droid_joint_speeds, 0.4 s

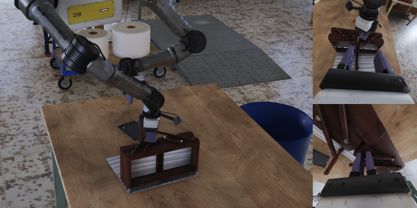R joints 73 0 -125 73 82 -53 -149, 467 36 180, 0 0 -100, 76 -65 0, 10. L joints 34 37 -108 126 -47 -83 -84, 308 81 274, 90 -25 -36, -27 -96 0, 54. Torso joints 582. Base. Camera 1778 -906 1174, -71 52 -46, 58 81 2

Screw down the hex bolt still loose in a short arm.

[0.00, -0.01, -0.01, 0.00, 0.01, 0.01, -0.54, 1.00, 0.00, 0.00, 0.00, 0.00, 0.00, 0.00, 0.00, 0.42, 0.001, 0.000, 0.000, 0.000]
